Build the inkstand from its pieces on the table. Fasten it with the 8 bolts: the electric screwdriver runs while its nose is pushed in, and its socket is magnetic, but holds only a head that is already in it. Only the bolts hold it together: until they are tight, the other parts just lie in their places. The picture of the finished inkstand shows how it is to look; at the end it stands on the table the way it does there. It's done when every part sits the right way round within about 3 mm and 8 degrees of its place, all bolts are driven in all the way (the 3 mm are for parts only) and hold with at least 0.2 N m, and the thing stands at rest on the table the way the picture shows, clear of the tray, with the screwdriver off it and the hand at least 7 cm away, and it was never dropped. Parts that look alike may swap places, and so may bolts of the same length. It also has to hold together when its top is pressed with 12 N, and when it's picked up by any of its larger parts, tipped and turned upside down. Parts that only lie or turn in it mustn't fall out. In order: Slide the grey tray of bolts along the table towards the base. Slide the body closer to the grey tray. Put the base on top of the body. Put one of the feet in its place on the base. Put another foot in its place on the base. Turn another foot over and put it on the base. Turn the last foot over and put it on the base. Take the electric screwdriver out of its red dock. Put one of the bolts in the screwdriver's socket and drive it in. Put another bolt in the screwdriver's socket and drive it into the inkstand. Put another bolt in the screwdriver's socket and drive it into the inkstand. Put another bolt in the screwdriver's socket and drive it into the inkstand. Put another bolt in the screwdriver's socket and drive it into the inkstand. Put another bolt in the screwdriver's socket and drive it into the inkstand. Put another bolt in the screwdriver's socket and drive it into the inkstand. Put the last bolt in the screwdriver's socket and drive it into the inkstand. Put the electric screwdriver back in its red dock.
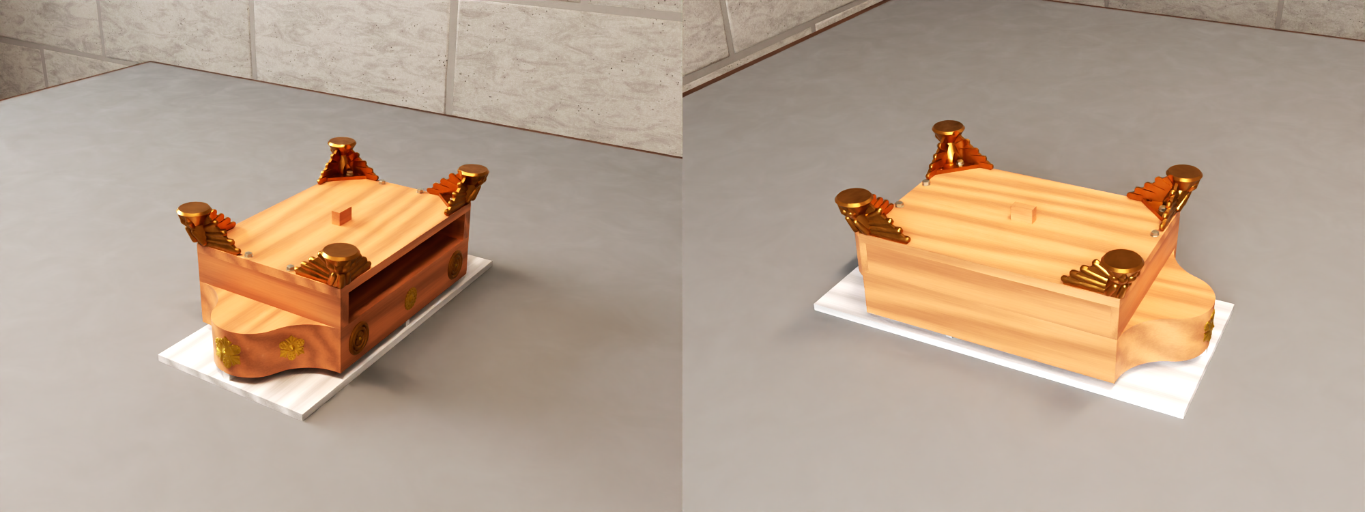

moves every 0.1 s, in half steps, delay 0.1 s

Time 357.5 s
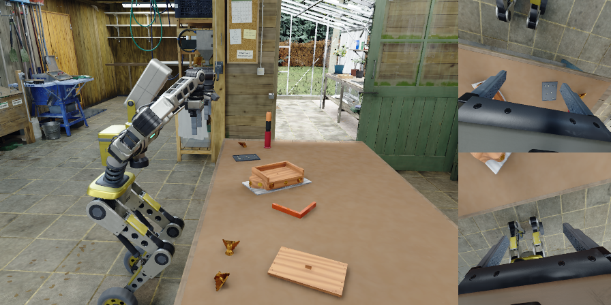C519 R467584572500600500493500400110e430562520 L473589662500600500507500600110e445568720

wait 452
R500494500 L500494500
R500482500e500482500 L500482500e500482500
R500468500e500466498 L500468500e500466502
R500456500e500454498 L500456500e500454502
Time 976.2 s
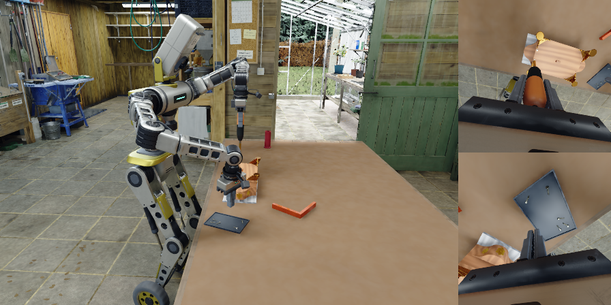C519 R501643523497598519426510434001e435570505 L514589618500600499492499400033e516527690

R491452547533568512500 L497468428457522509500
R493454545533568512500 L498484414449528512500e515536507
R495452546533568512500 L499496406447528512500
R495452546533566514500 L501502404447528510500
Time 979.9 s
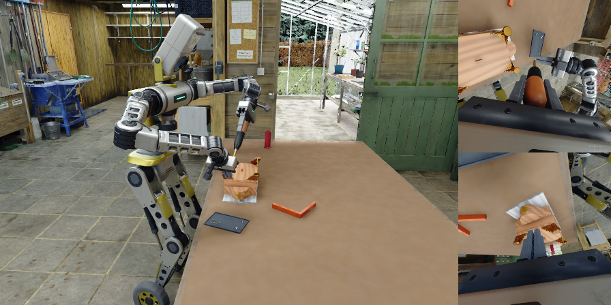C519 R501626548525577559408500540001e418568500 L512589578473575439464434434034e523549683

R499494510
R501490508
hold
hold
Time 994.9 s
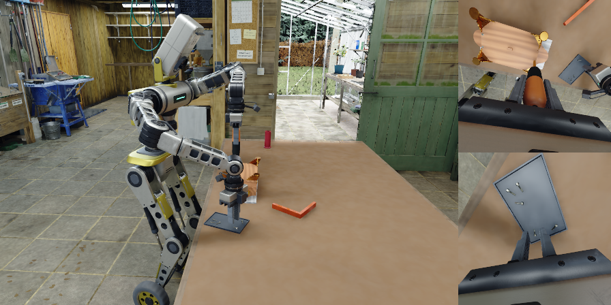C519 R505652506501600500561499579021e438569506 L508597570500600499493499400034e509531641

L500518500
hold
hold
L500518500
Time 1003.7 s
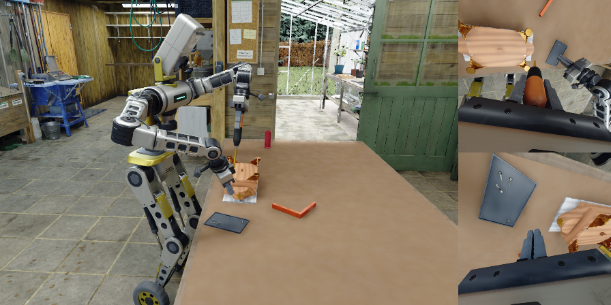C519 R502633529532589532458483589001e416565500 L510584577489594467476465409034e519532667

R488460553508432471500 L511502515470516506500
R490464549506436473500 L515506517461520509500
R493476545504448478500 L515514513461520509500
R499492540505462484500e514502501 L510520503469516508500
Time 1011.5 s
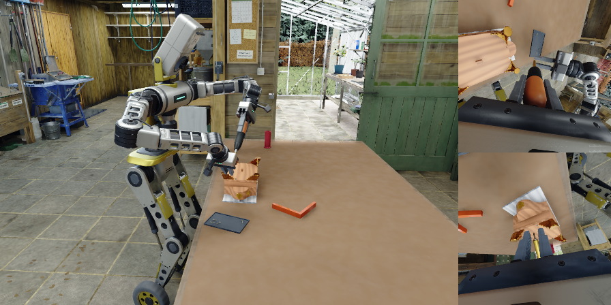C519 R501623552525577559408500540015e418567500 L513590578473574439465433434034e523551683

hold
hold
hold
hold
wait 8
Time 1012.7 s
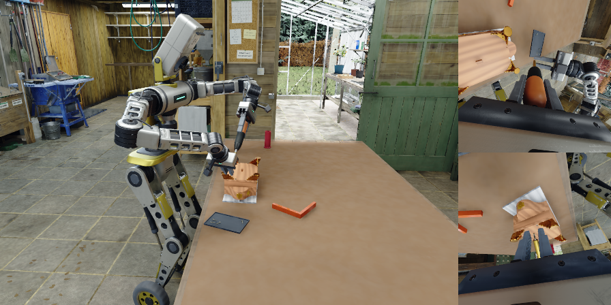C519 R501623552525577559408500540015e418567500 L513590578473574439465433434034e523551684

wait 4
R500498500
R498492494 L502490506502498500500
R495486488 L507478512506496500500
R496492476494496500500 L508472503520490497500
R503504462486490503500 L507474491535480491500
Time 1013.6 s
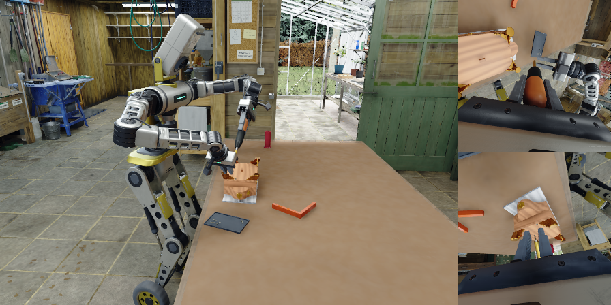C519 R500622550525577558408500540015e418567500 L514587579475577441466436431034e523549684

R512526449476484504500 L505480484539478491500
R518546445468480506500 L505486484533482491500
R522556442464478507500 L505492488524486494500
R523558438464478507500 L503494492516490497500
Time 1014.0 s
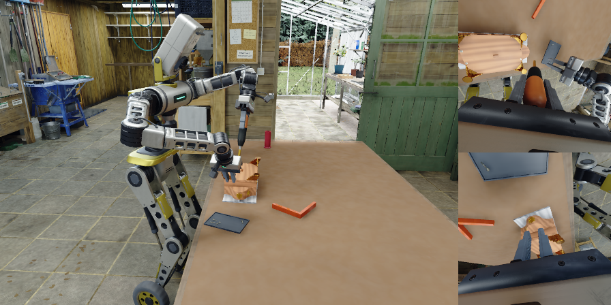C519 R503628539515588545404503528015e423567501 L515584576487591462474460412034e521536671

R523558438464478507500e553500516 L503496492516492497500
R523558438464478507500 L505496486524488494500
R524554440464480505500 L508498475533482491500
R522552444468480504500 L512506469539478491500
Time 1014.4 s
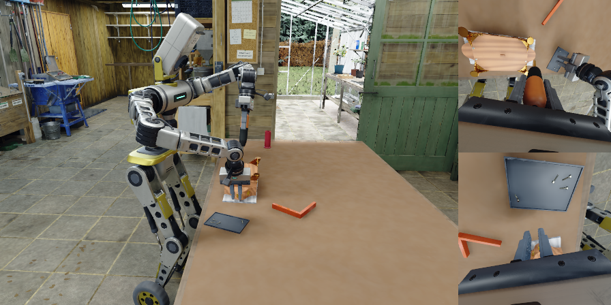C519 R508641526505597523401503510015e435567505 L516583574493597477481476405034e517531661

R518544452472482504500 L510514473533480491500
R515536463476486504506 L507528481524486494500
R512524473482492503500 L505532492512494497500
R509516481488494503500 L502530498504498500500
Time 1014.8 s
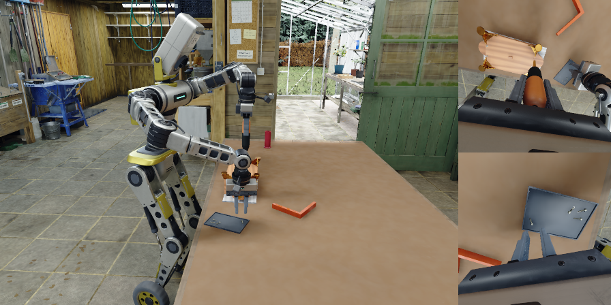C519 R512650516500600504400500498021e443570509 L518588568499600499493499400034e509531642

R505508490 L502518500
hold
L498498500
L498498500
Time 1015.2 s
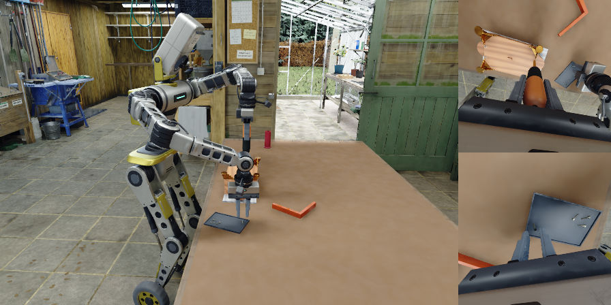C519 R513651514499600500400499496021e446571510 L518592568499600499493499400034e509533640

hold
hold
hold
hold
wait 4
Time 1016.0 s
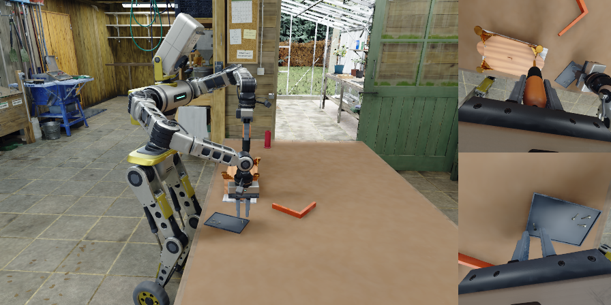C519 R513651514499600500400499496021e446571510 L518592568499600499493499400034e509533640

hold
hold
hold
hold
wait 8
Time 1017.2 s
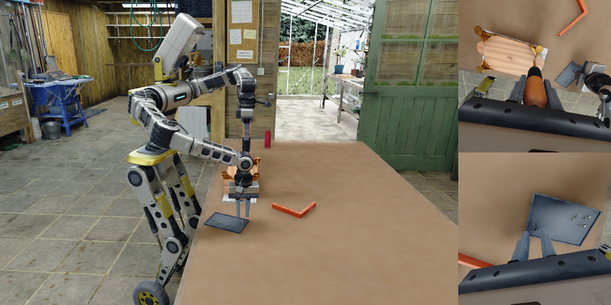C519 R513651514499600500400499496021e446571510 L518592568499600499493499400034e509533640

hold
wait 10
L500500502
L500502502
L500506504
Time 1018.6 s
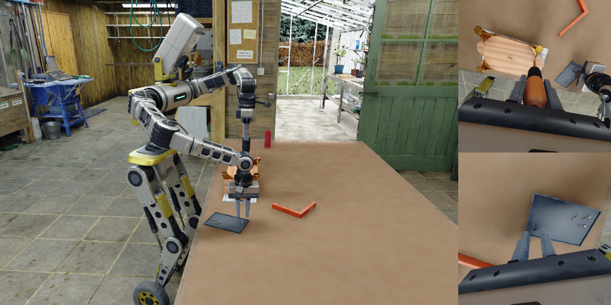C519 R513651514499600500400499496021e446571510 L518592568499600499493499400034e510533640

L500504502
L502502502
L500502500
hold
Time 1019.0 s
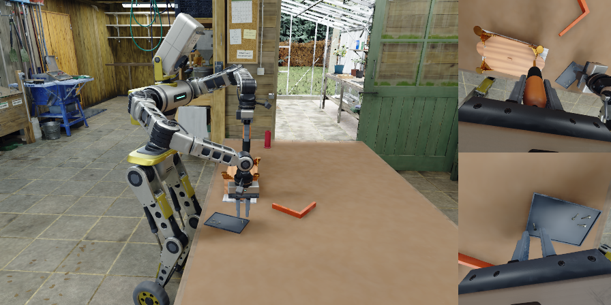C519 R513651514499600500400499496021e446571510 L519593569499600499493499400034e510534641

hold
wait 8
L498502500
L496502500
hold
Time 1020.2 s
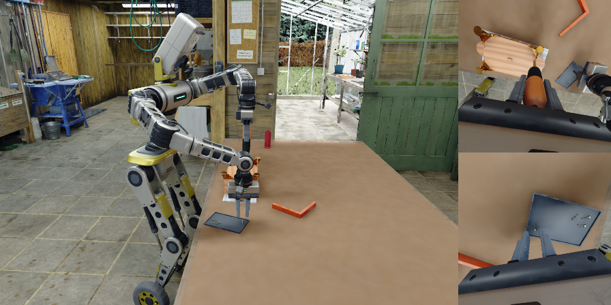C519 R513651514499600500400499496021e446571510 L518593569500600499493499400034e510534641

L498498500
hold
hold
L500496500
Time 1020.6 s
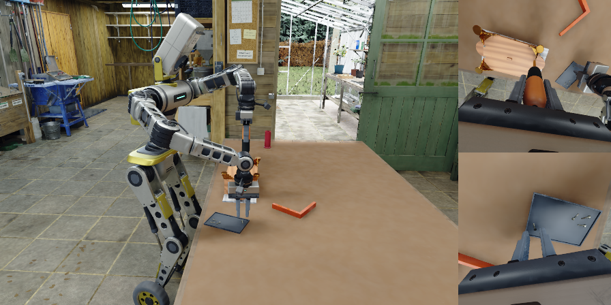C519 R513651514499600500400499496021e446571510 L518594569500600499493499400034e510534641

L502496500
L504498500
hold
hold
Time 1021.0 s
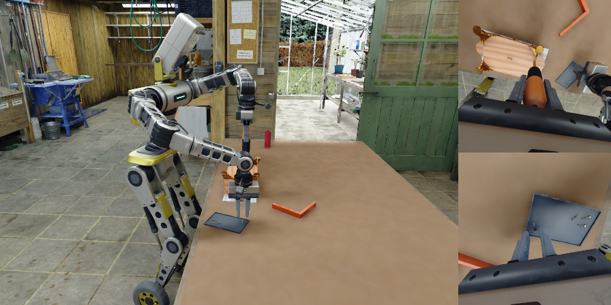C519 R513651514499600500400499496021e446571510 L518594569499600499493499400034e510534641

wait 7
L500500502
L500506502
L500510500
L500512500
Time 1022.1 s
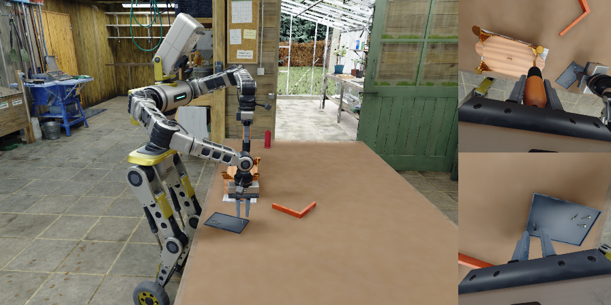C519 R513651514499600500400499496021e446571510 L518595569499600499493499400034e510534641

L500512500
L500516500
L500516500
L500516500
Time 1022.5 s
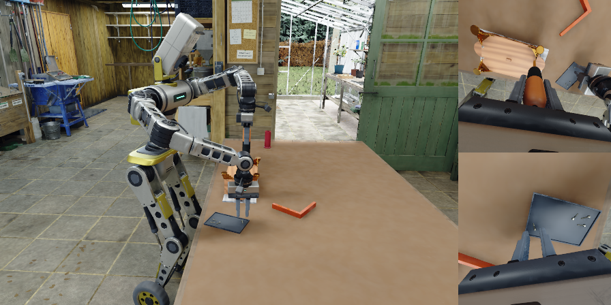C519 R513651514499600500400499496021e446571510 L518596569499600499493499400034e510535641

L500516500
L500518500
L500520500
hold
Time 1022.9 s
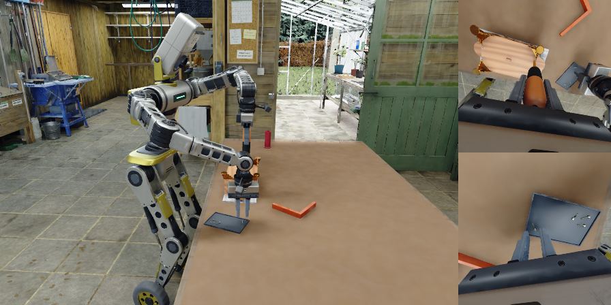C519 R513651514500600500400500496021e446571510 L518596569499600499493499400034e511535640

hold
hold
hold
hold
